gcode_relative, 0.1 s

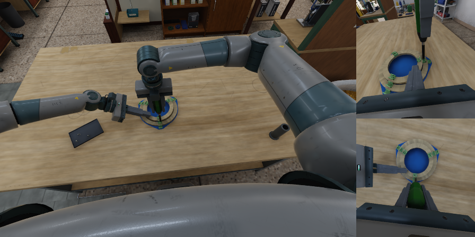R 508 38 143, 2 1 -100, 0 -100 -1, 34. L 548 101 44, -1 -82 -57, -100 0 0, 0. Camera 123 -6 707, 50 -6 -86, -11 -99 0

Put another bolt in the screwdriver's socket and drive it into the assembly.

T1 G91 G1 X-0.1 Y0.0 Z-0.9 A0.0 B0.0 C0.0 S23.6
T2 G91 G1 X1.0 Y-0.1 Z-0.6
